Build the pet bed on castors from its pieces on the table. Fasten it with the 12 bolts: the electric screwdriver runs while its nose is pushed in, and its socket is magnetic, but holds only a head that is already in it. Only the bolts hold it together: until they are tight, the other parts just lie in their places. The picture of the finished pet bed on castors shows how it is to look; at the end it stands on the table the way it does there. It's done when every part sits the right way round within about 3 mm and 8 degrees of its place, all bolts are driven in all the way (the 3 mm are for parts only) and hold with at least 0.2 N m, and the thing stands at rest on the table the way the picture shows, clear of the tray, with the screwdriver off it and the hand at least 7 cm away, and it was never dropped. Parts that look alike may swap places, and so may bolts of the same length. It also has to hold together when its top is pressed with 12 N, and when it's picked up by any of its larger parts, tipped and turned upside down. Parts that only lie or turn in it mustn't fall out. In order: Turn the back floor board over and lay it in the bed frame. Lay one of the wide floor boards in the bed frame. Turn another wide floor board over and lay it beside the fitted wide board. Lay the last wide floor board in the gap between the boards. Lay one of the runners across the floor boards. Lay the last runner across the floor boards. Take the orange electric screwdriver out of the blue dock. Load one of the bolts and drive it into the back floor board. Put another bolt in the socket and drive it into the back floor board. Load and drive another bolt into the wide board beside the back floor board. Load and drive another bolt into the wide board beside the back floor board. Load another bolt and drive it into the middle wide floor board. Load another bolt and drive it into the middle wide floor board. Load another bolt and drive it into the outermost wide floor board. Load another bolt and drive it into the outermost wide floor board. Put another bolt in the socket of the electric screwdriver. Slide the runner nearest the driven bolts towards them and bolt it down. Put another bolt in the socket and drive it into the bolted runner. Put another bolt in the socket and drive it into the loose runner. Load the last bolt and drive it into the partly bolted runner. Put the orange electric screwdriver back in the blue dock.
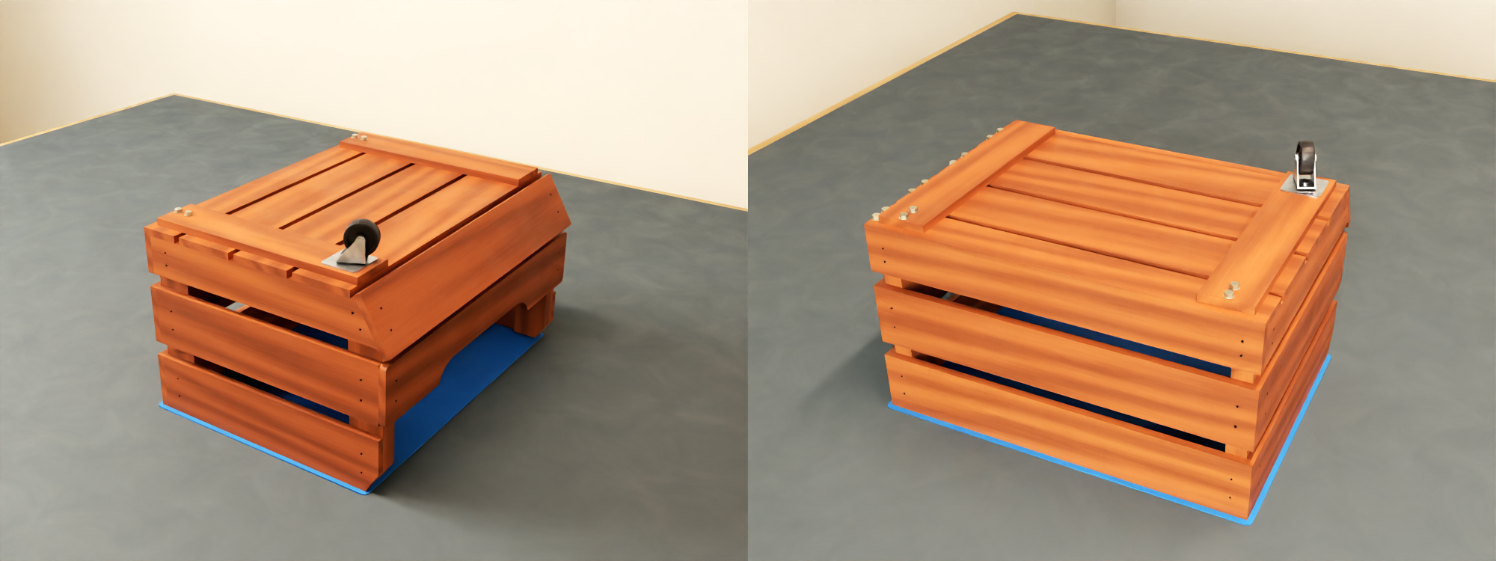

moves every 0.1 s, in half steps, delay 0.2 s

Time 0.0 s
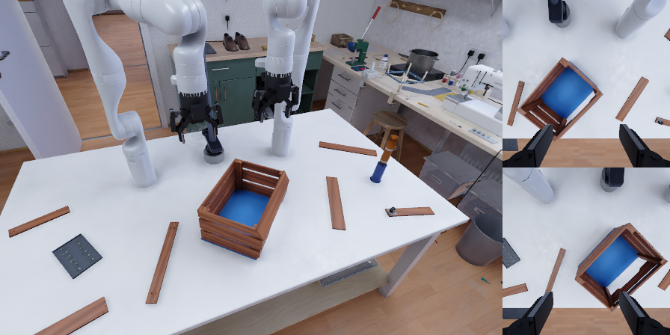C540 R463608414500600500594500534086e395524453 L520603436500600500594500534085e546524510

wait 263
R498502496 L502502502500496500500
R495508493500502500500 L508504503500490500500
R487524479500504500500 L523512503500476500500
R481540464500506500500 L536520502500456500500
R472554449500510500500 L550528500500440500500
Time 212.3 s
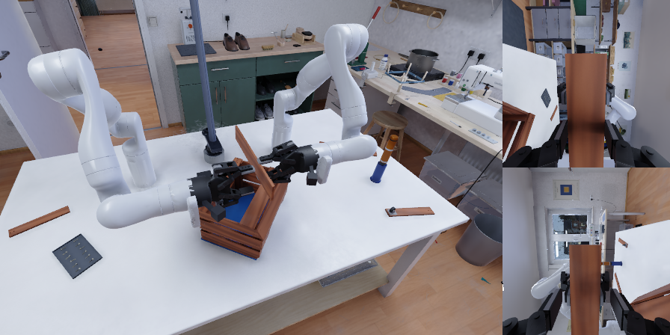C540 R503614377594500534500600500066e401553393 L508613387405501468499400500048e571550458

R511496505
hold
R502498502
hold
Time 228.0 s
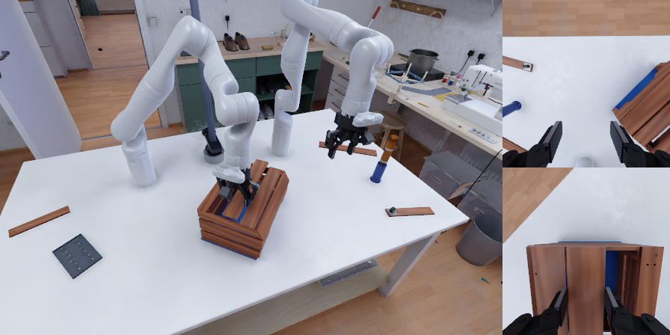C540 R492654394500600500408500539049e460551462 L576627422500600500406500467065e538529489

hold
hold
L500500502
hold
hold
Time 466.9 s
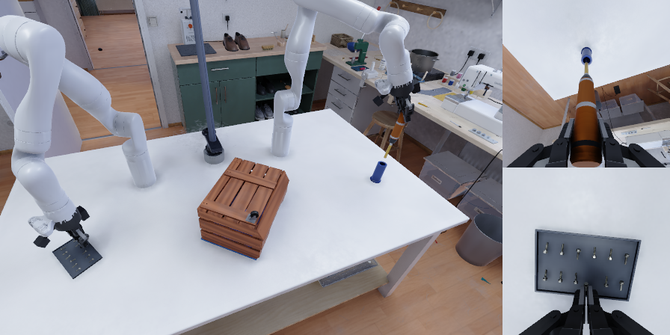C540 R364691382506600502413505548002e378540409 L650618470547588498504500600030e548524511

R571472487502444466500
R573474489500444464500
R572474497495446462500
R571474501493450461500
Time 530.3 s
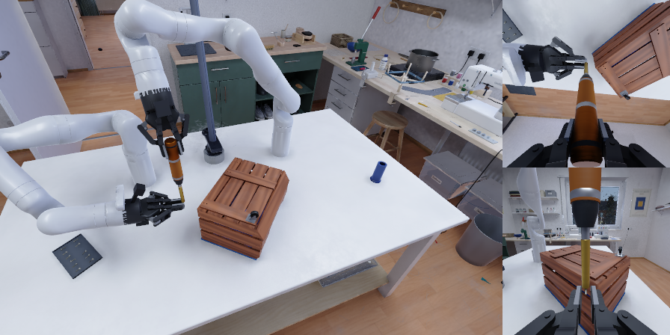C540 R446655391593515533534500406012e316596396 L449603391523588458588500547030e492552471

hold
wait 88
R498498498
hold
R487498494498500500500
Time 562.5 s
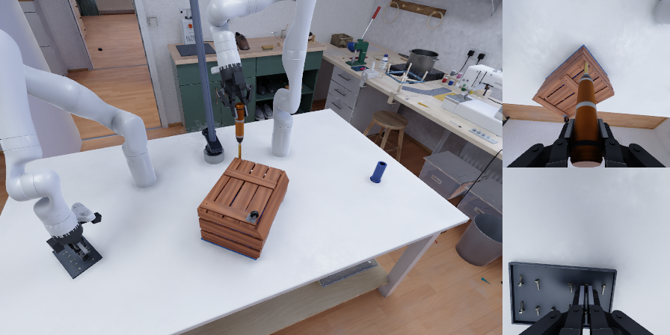C540 R367694372501600500582500442002e350547411 L493609455522588458589500547030e545523522

R566460514512512470500 L500490500
R587458521519518459500 L500494502
R600458528523520455500e439528512
R602456528524520453500
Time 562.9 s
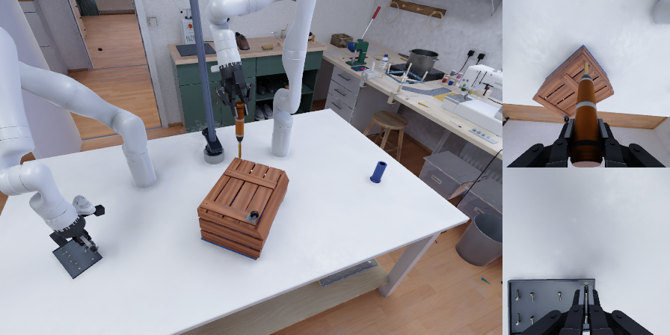C540 R377687374516599506577491436002e345547415 L493607454522588458588500547030e545523522

R602454526526520452500 L500498500
R600454524528520452500
R601454522530518452500
R602456524533516454500
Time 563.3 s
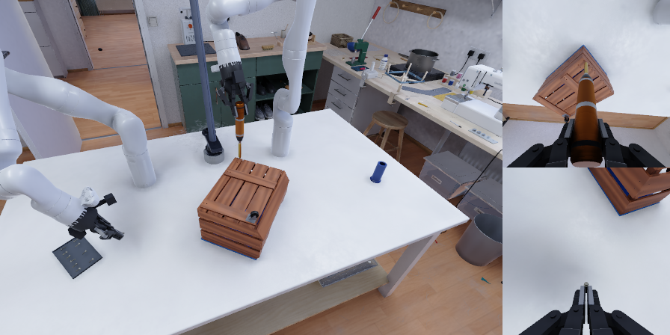C540 R401676381552584519559481422002e331555416 L493607454522588458588500547030e545523522

R602454526533516454500
R602454530535514455500
R600454530535512455500e461588459
R598452528537512457500
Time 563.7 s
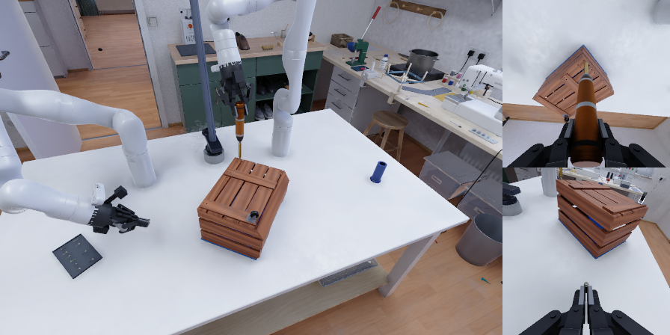C540 R420667385575561527545483413002e323566411 L493607454522588458588500547030e545523522

R592452523535510459500
R581456518532506464500
R562468512525504473500
R535482508514504482500
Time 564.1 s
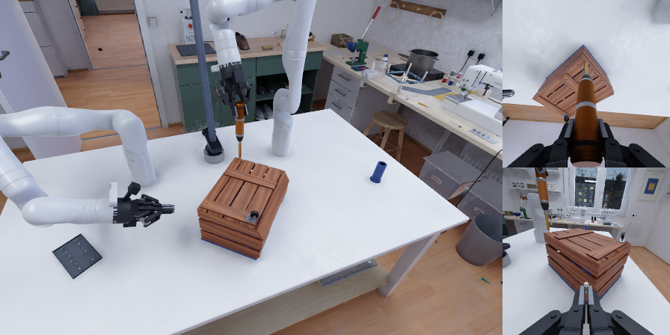C540 R442656391591525533535496407002e316590399 L493607454522588458588500547030e545523522

R517492506507502491500
hold
hold
hold
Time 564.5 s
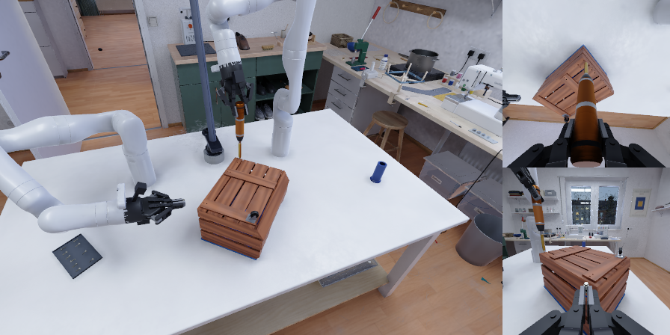C540 R447654392593515533534500406002e315598397 L493607454522588458588500547030e545523522

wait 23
L498500500
L498502502
L500506502
L502506500
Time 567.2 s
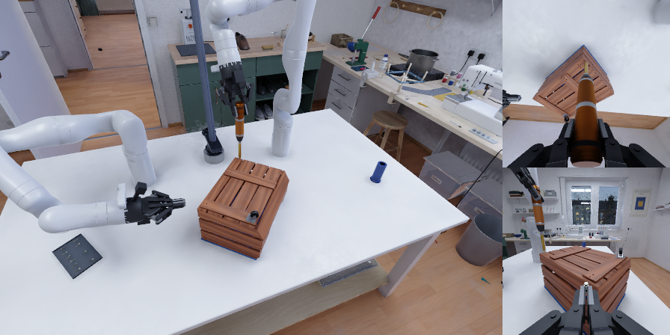C540 R447654392593515533534500406002e315598396 L493607454522588458588500547030e545523522

L502506500
L502508502
L502510502
L502510502
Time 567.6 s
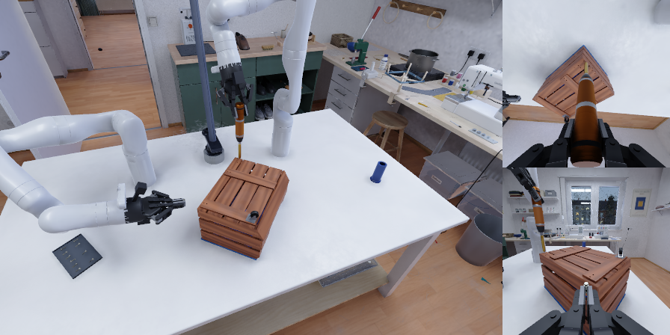C540 R447654392593515533534500406002e315598396 L493608455522588458588500547030e545523522

L502510502
L500512500
hold
hold
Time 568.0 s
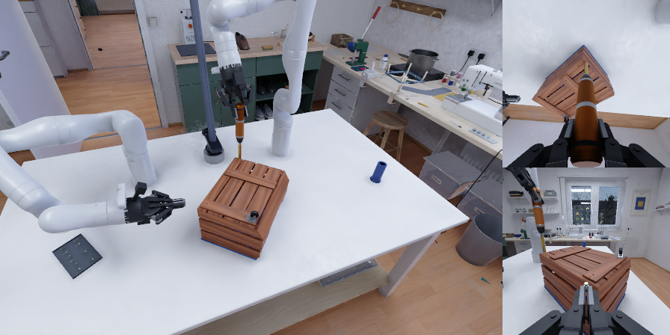C540 R447654392593515533534500406002e315598396 L493609455522588457588501547030e545523522

hold
hold
hold
hold
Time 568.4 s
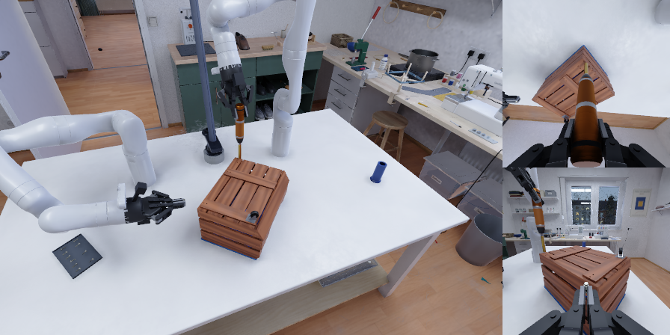C540 R447654392593515533534500406002e315598396 L493609455522588457588500547030e545523522

hold
hold
hold
hold
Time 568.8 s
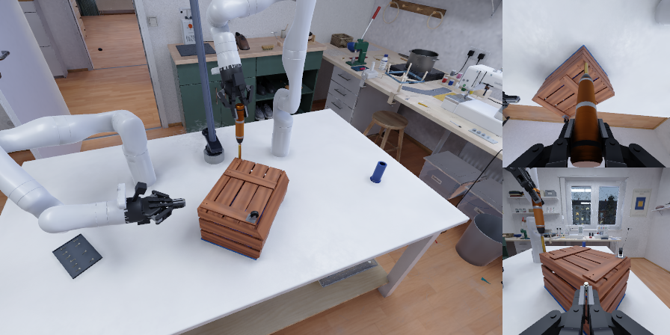C540 R447654392593515533534500406002e315598396 L493609455522588457588500547030e545523522

hold
hold
hold
hold
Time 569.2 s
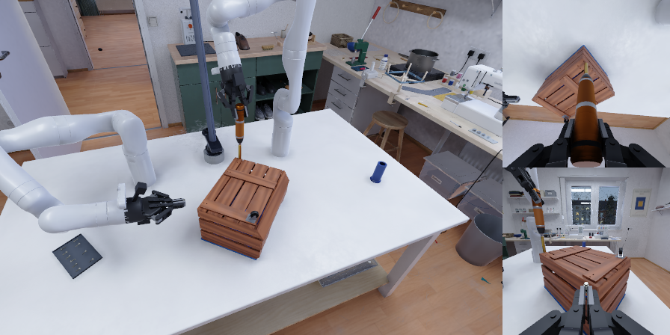C540 R447654392593515533534500406002e315598396 L493609455522588457588500547030e545523522

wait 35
L500506502
L500508502
hold
L500508502
L500510502
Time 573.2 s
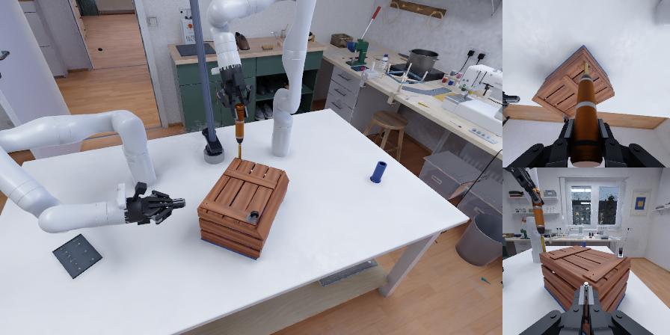C540 R447654392593515533534500406002e315598396 L493610455522588457588500547030e545523522

hold
L502508500
hold
hold
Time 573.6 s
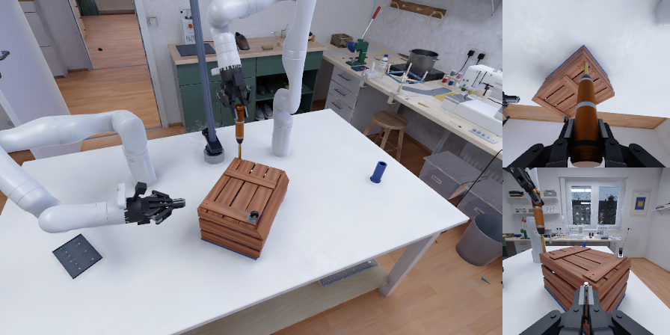C540 R447654392593515533534500406002e315598396 L493610455522588457588501547030e545523522

hold
hold
L502508502
L500510502
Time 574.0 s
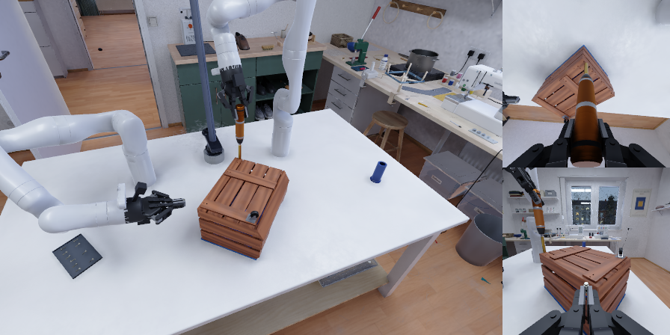C540 R447654392593515533534500406002e315598396 L494610455522588457588501547030e545523522

hold
hold
hold
hold
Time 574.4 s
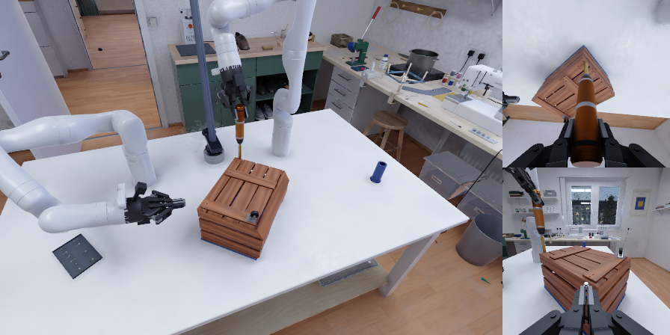C540 R447654392593515533534500406002e315598396 L493610455522588457588501547030e545523522

hold
L502510502
hold
hold
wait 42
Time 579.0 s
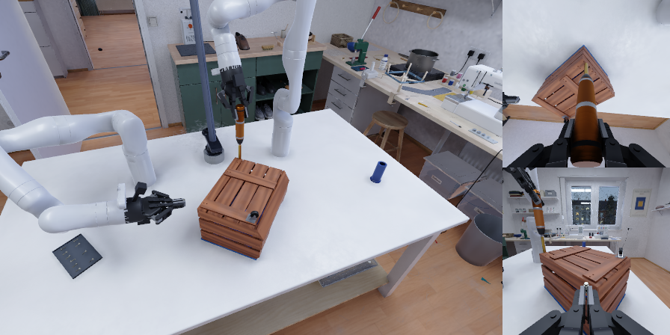C540 R447654392593515533534500406002e315598396 L494610455522588457588501547030e545523522

hold
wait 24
L500506500
L500498500
L500488500
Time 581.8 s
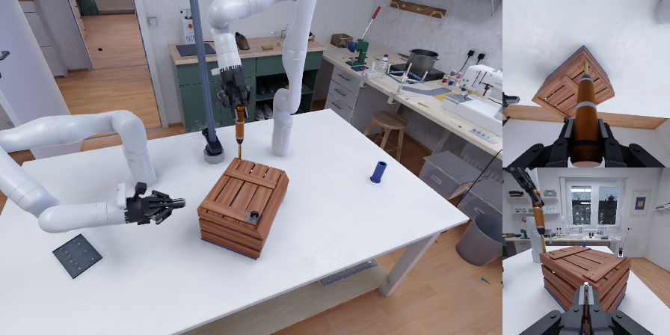C540 R447654392593515533534500406002e315598396 L494610455522588457588501547030e545523522

L500480498
L497470492
L487470475
L474476457
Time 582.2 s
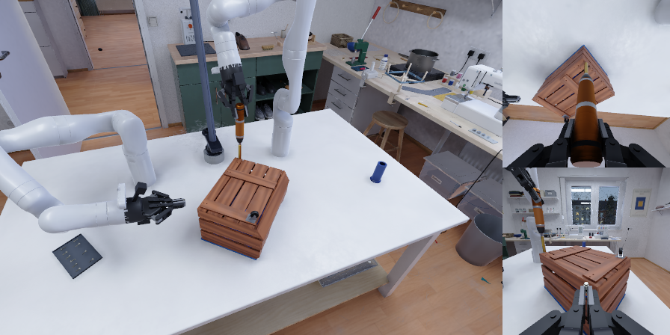C540 R447654392593515533534500406002e315598396 L493607454522588458589500546030e545523522

L460482436
L450486420
L443488410e431512434
L442486408
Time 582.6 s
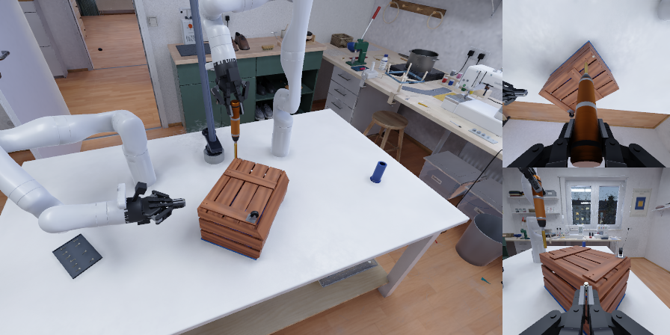C540 R447654392593515533534500406002e315598396 L488603446522588458588500547030e539523516

L442486408
L446486406
L450486405
L450486405
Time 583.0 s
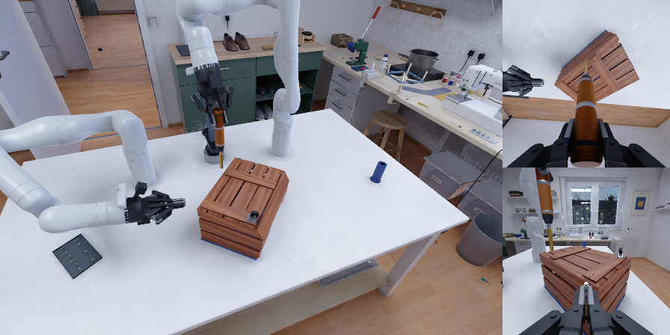C540 R447654392593515533534500406002e315597396 L474600424523588459588499547030e521528497

L451488411
L450490420
L449492430
L450498440
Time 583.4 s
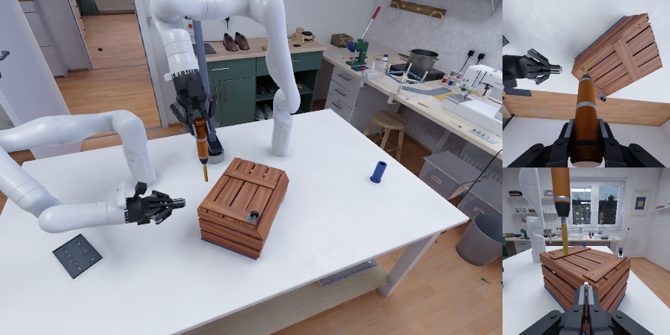C540 R447654392593515533534500406002e315598396 L464597405523588459588499547030e507538482

L454506453
L462510470
L472506485
L485500494
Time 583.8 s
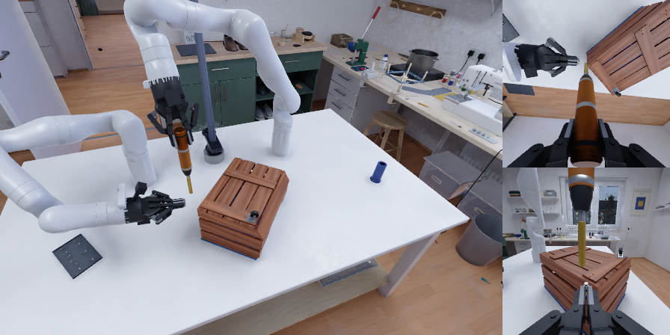C540 R447654392593515533534500406002e315598396 L455598394523588459588499547030e497548473

L494498497
hold
hold
hold
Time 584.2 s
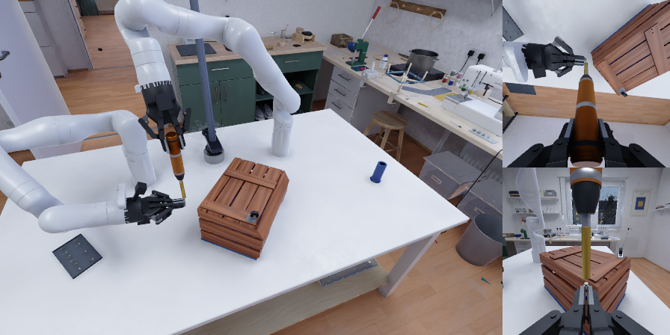C540 R447654392593515533534500406002e315598396 L451599392522588458588500547030e492552471

hold
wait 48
L500502500
L500504500
L502504500
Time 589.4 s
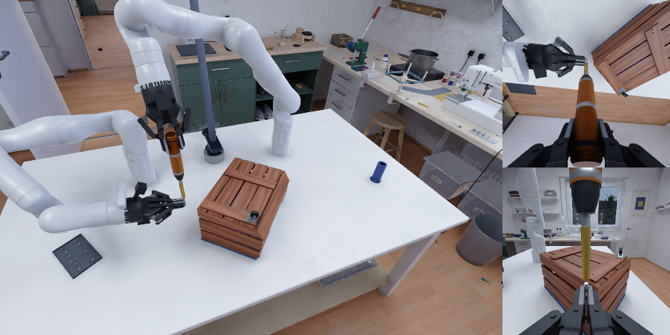C540 R447654392593515533534500406002e315598396 L451599392522588458588500547030e492551471

L502504500
L500506500
L498508500
L500508500
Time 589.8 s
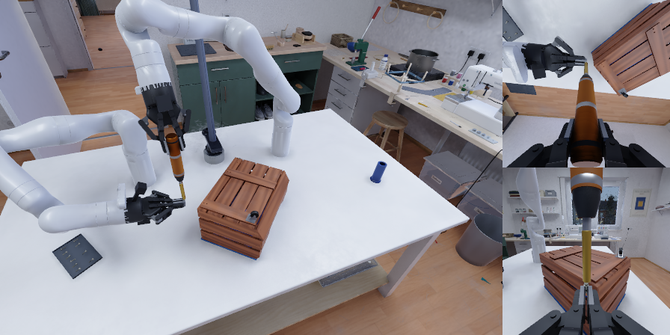C540 R447654392593515533534500406002e315598396 L451600392522588458588500547030e493551471

R500498500 L500508500
L500510500
L498514500
L498514500
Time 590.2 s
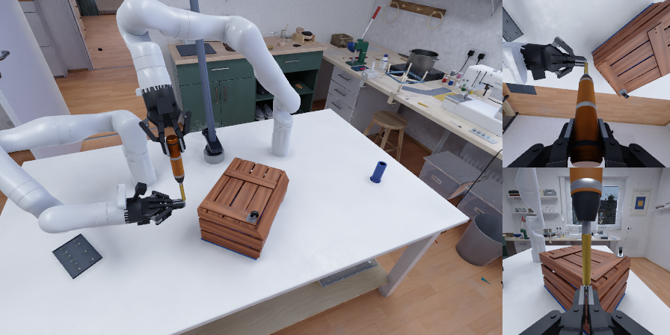C540 R447654392593515533534500406002e315597396 L451601392522588458588500547030e494550471

L498512500
L498512502
L498512502
hold
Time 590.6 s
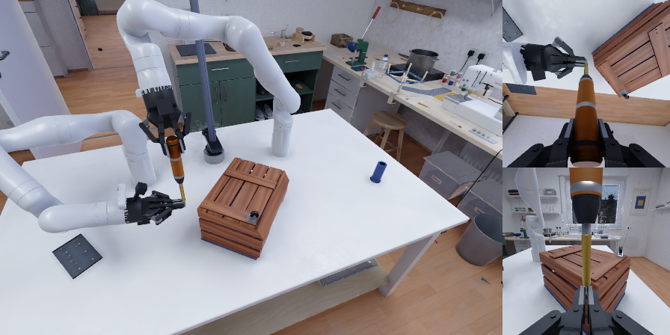C540 R447654392593516533534500406003e315597396 L451602392522588458588500547030e494550472

L498508502
L498502500
L498496498
L498498496
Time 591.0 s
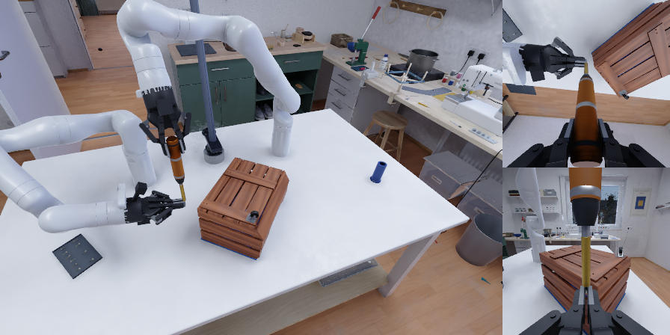C540 R447654392593516533534500406003e315597396 L451602392522588457588500547030e494550472

hold
hold
hold
hold
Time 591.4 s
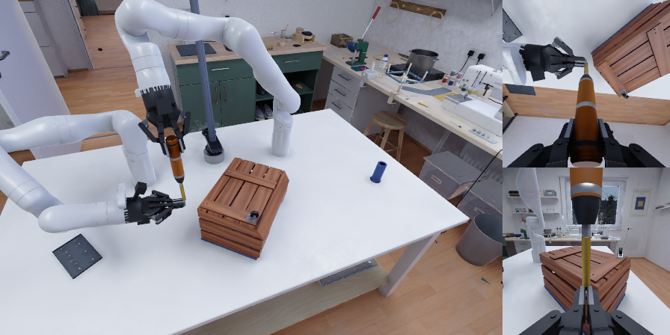C540 R447654392593515533534500406002e315597396 L450601391523588458588499547030e493551471

hold
hold
hold
hold
L500500500
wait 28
R500498500500500498514
R500500500500500498506
hold
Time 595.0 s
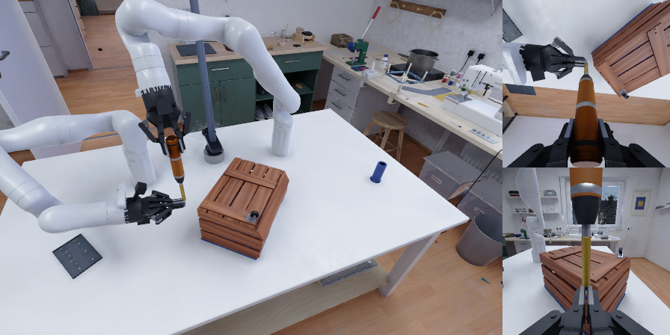C540 R447654392593515533534500406002e315598396 L451602392523588458588500547030e493551471

hold
hold
hold
hold
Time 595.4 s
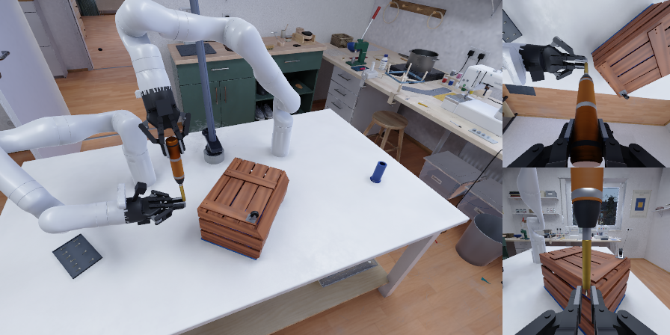C540 R447654392593514533534499406012e315598396 L450602391523588458588500547030e493551471

hold
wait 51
R498500498
R494500497
R481500494498500502500
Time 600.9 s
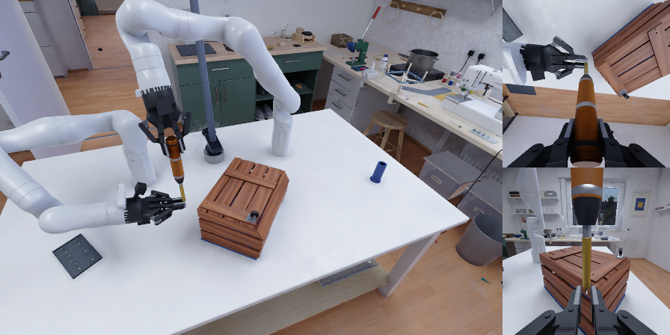C540 R447654392593514533534499406012e315598396 L450602391522588458588500547030e493551471

R464502488497500506500
R443514479488498516500 L505494507
R422528471477496527500 L513490521
R409536469468494536497 L523488537
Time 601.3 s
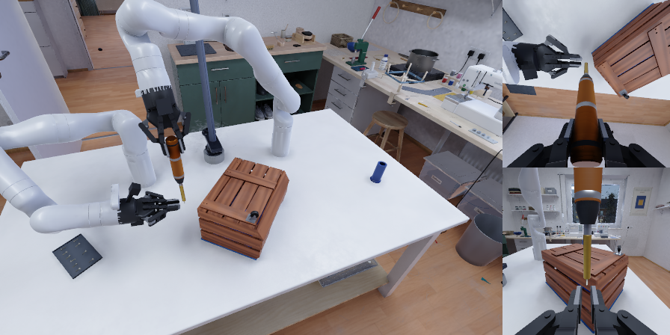C540 R440655389592521533534497406012e314592401 L451602392522588458588500547030e493550472

R409540469467492540500 L535494556
R412542473465490545500 L545498569
R406548473464486549500 L549500583
R398552474462484551500e563404535 L550500591
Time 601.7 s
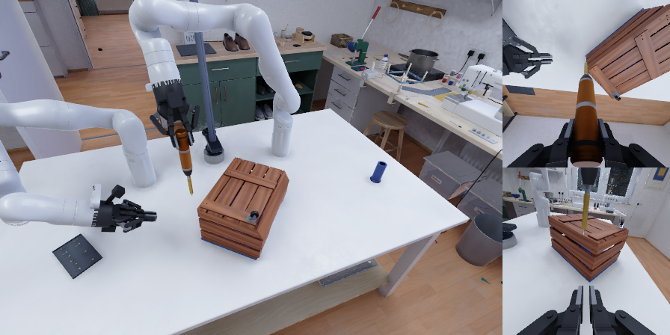C540 R421663383580553528541486410008e318573410 L458601403522588457588500547030e504539481

R391554469462482555500 L552500594
R387550466465480557500 L556498594
R389548463467478557500 L558496594
R393546465469478556500 L558496594
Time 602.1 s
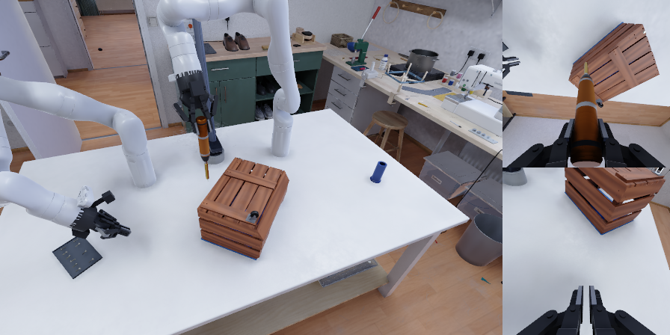C540 R401673378555581520556482419008e327559415 L468601420522588457589500546030e515531493

R401546468473478556500 L556494592
R412544471476478551500 L553496590
R435540478483484540500 L551500588
R458532483487490528500 L549502583
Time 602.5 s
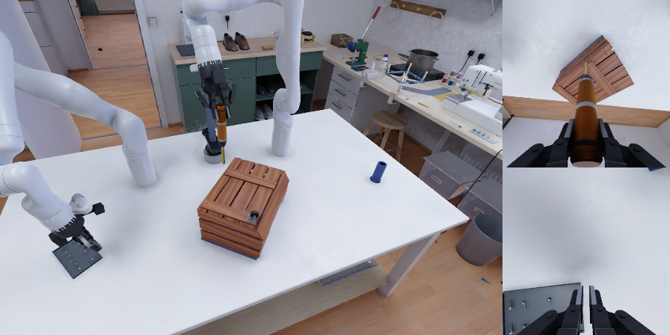C540 R376685370513599505575493434008e346547415 L482601442522588457589501546030e534524511

R479522493494494515500 L536508560
R494512497 L523516535
R502506502 L510514515
L505506505
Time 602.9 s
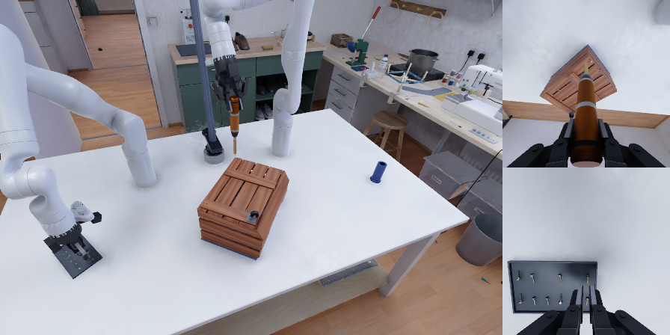C540 R370690368501600500579499438008e352546411 L490603455522588458588500547030e543523521

hold
hold
hold
hold
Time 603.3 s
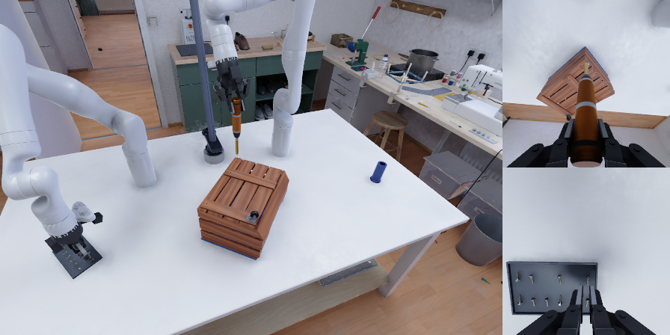C540 R370690368501600500578500438008e352546411 L491604456522588458588500547030e544523521

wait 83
R500506498 L500500500
R499512494 L500504500
R498518496500502500500 L502506500
R498518496 L500506500
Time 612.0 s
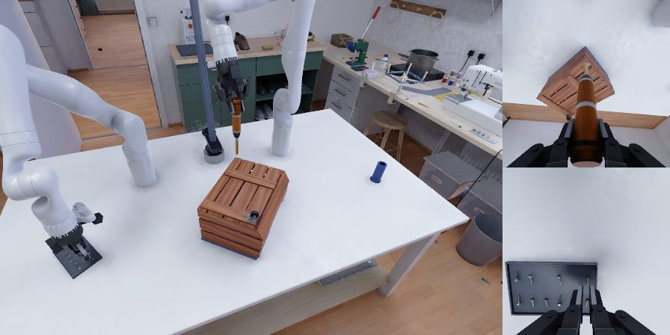C540 R370691368501600500578500438008e352547410 L490605456522588458588500547030e544523521

R498516500500502502500 L500504498
R500512500 L502504498
R500506502 L502504500
R500504504 L500502500
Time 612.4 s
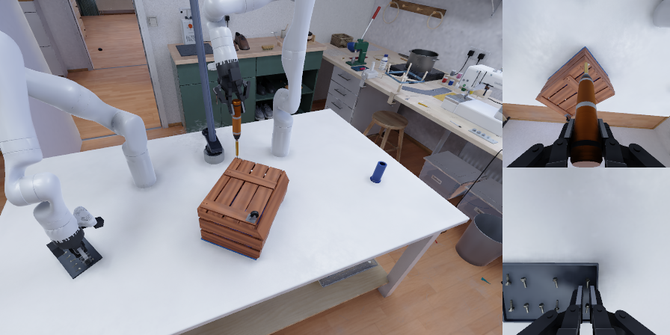C540 R370695367500600500578500437008e353549407 L491606455522588458588500547030e543523521

L500500500
R498500502
R500500502
hold
